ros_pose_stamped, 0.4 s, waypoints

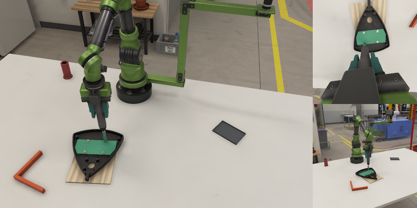R 346 -12 180, 1 1 -100, 26 -96 0, 34. Camera 1006 356 878, -72 -18 -67, -24 97 0
pose: {position: {x: 0.3457, y: -0.0116, z: 0.1803}, orientation: {x: -0.991, y: -0.133, z: -0.004, w: 0.003}}
gripper: {position: 0.0344}

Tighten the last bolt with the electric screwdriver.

pose: {position: {x: 0.3448, y: -0.0116, z: 0.1691}, orientation: {x: -0.991, y: -0.133, z: -0.006, w: 0.001}}
gripper: {position: 0.0000}
